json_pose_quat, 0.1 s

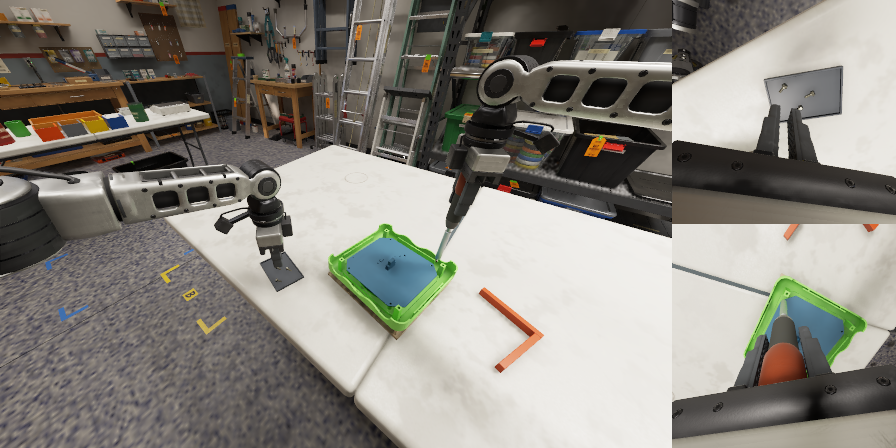R 480 -294 231, 0 0 -100, -97 26 0, 35. L 509 92 80, 0 0 -100, 99 12 0, 11. Base. Head -6 38. Camera 126 -9 477, 78 -8 -62, -10 -99 0
{"right": {"position": [0.480, -0.294, 0.231], "rotation": [0.000, 0.608, -0.794, -0.001], "gripper": 0.035}, "left": {"position": [0.509, 0.092, 0.080], "rotation": [0.002, -0.663, -0.749, 0.000], "gripper": 0.011}, "base": [0.000, 0.000, 0.000], "head": [-0.104, 0.664]}

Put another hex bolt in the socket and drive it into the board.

{"right": {"position": [0.479, -0.294, 0.229], "rotation": [-0.001, 0.607, -0.794, -0.001], "gripper": 0.000}, "left": {"position": [0.504, 0.092, 0.061], "rotation": [0.002, -0.749, -0.663, 0.000]}, "head": [-0.105, 0.664]}
